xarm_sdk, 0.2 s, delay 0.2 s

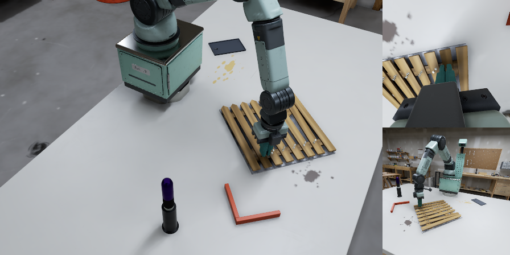R 484 -137 47, -1 1 -100, -67 -74 0, 5. Camera 681 -920 958, -36 59 -72, 85 52 0
arm.set_servo_cartesian([484.1, -137.2, 47.4, -180.0, 0.5, -42.2])
arm.set_gripper_position(43)

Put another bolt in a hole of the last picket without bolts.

arm.set_servo_cartesian([484.2, -137.2, 41.9, -180.0, 0.5, -42.2])
arm.set_gripper_position(48)
